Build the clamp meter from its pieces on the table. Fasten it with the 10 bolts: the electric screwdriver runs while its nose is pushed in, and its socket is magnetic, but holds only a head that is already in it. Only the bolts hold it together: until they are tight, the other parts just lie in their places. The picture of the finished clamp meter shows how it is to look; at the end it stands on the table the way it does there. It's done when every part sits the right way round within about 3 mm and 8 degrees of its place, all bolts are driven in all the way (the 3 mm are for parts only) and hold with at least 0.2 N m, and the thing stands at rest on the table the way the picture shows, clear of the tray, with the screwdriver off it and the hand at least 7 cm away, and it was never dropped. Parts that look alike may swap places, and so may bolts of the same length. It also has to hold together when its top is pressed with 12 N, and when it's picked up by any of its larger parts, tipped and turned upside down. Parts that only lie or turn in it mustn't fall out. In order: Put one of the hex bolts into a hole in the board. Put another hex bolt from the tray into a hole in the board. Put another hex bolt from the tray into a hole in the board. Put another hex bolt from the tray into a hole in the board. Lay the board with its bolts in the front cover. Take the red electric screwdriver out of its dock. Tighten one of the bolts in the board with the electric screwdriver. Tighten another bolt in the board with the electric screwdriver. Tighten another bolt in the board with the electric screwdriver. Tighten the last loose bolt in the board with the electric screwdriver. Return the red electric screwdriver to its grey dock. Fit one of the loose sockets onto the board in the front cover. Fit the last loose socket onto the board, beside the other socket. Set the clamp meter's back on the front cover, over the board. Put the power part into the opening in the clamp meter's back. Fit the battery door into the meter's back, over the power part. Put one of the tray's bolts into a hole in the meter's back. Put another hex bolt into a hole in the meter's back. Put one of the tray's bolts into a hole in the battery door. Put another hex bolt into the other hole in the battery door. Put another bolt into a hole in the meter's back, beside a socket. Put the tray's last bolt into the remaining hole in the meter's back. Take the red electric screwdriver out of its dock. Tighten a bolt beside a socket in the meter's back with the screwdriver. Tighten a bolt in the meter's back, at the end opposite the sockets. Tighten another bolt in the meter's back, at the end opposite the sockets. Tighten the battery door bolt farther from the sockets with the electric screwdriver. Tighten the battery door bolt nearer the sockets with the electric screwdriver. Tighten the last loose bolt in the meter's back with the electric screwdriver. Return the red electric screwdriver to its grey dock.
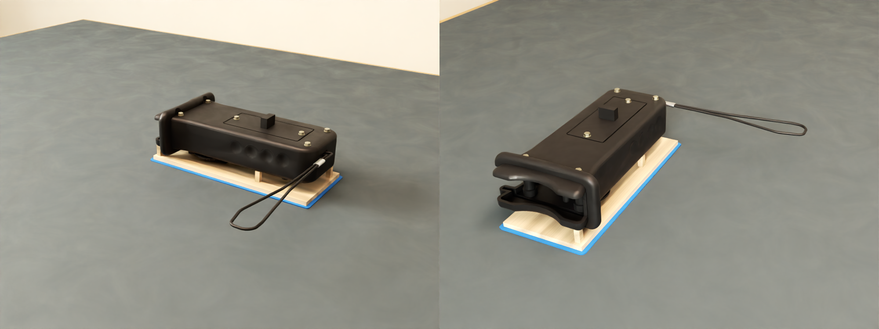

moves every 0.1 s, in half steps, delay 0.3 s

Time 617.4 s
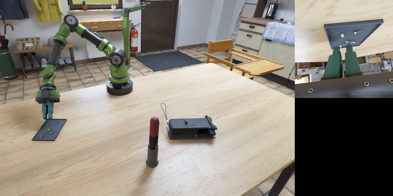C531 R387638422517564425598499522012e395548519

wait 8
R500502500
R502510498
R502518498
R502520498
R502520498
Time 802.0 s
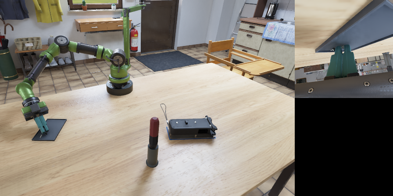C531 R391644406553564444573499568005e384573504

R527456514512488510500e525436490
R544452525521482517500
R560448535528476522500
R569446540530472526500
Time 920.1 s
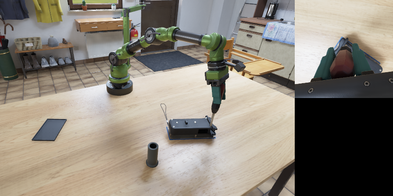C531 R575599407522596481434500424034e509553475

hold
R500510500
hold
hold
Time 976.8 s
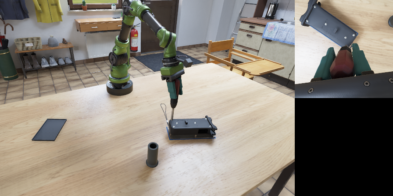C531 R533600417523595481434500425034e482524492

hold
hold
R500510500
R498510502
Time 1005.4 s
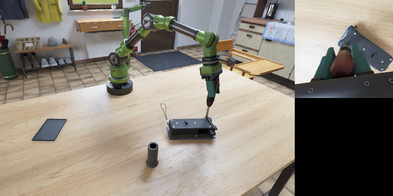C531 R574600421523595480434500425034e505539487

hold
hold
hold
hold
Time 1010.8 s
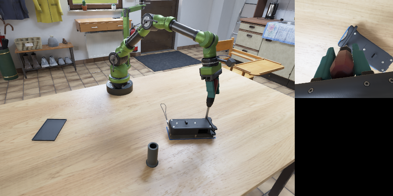C531 R574600421523595480434500425034e505539487

R500496500500492502500
R500478500500490502500
R498446498
R498442500500498500500
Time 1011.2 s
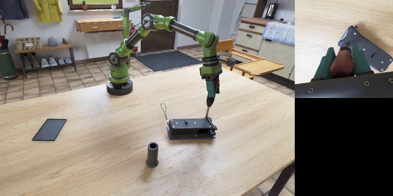C531 R574600421523595480435500424034e505539487

R500470500
hold
hold
hold
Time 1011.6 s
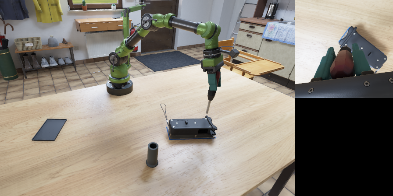C531 R574591421524595481439500421034e504539486

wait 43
R498498500
R489496494500502500500
R479496483500506500500
R465496471500508500500
R453494461500510498500
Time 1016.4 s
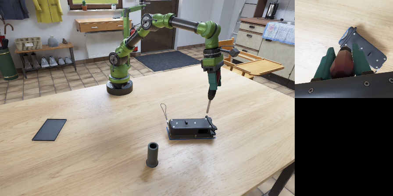C531 R573591421524595481439500421034e504539486

R442492450498514498500e471488484
R432494444498516500500
R426494443498516498500
R423492445498518498500
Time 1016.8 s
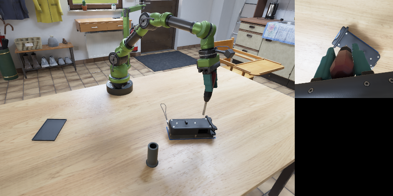C531 R566590415523595480434500425034e501537485

R421490446498518500500
R421490446498516500500
R419492448500516498500
R417492448498516498500
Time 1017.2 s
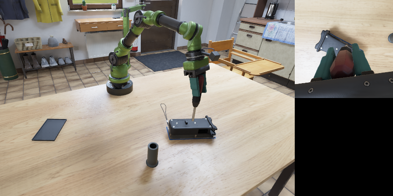C531 R550589403521595476425500434034e495535482

R417490450498516500500
R420490452498518500500
R420492454498518500500
R420492456498516498500
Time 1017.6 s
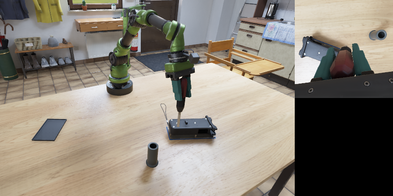C531 R532588391519594472417500444034e490534478

R434496456498514498500
R450500453498512500500
R475504459
R497508468500502500500
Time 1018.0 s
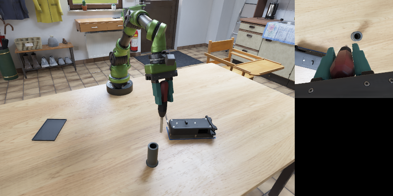C531 R512586379515594468410500456034e484536472

R507506481
hold
hold
hold
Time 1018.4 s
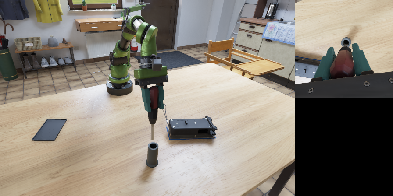C531 R508587372514594467408499460034e484541466

R500498500
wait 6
R502504500
R504520497
R503534495502500500500
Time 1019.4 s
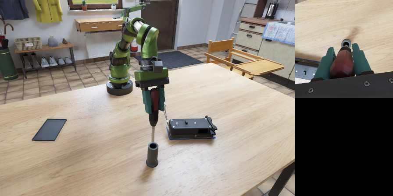C531 R509588371514594467408499460034e484542465

R501542492504500501500
R501548492504500501500
R503552493504500501500
R503550495504500501500
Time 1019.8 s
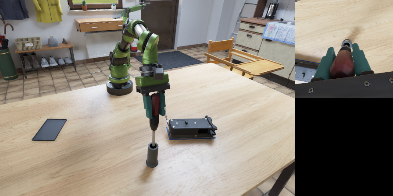C531 R509593370514594468408500460034e485543464

R502544498504500501500
R500536498
R500528500
R500522502
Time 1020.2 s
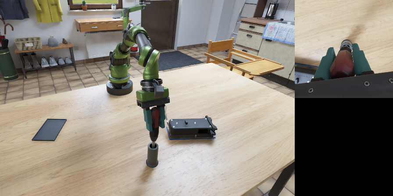C531 R510606368512595472408500460034e486548460

R500520502
R500516500
hold
R500500500
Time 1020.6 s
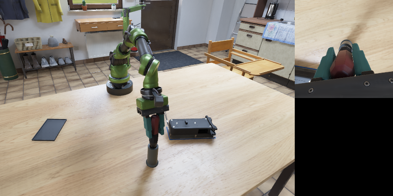C531 R510611368512595472408500460034e487549460

R500498500
hold
hold
R500500500500500500526
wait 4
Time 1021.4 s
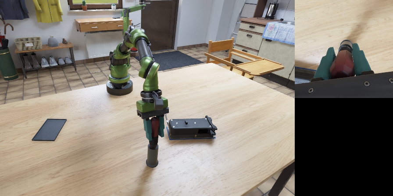C531 R510613368512595472408500460034e487549460

hold
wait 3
R500500500
hold
hold
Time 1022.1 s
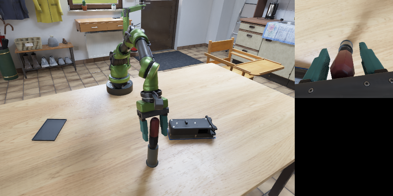C531 R510613368512595472408500460060e487549460

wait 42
R500500502
R496494511
R491486522
R485474533e484458529
R480464538502500500534
R479452544507500503500
R481446548515500508500
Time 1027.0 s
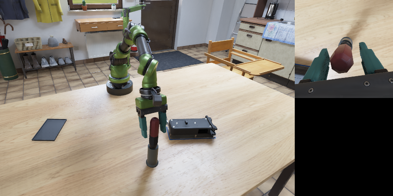C531 R508611371512595472408500460060e487546462

R483454545526500512500
R486466539533500515500
R490478528530500513500
R493484519524500508500
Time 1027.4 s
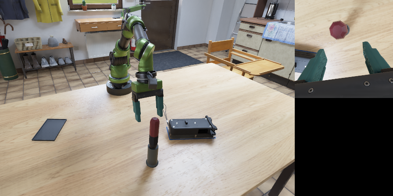C531 R504600381509597479408500460080e483538469

R496492511513502504500
hold
hold
hold
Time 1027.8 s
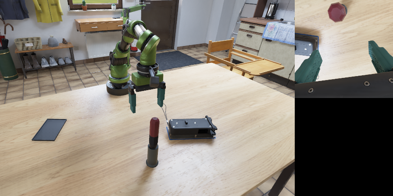C531 R502595387501600499408500460094e484544463

hold
hold
hold
hold
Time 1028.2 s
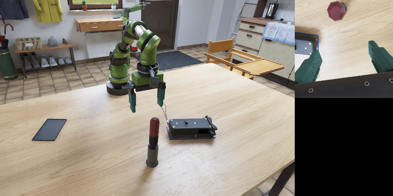C531 R502595387501600499408500461094e484544463

hold
hold
hold
hold
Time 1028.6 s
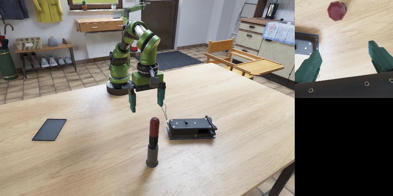C531 R502595387501600499408500461094e484544463

done
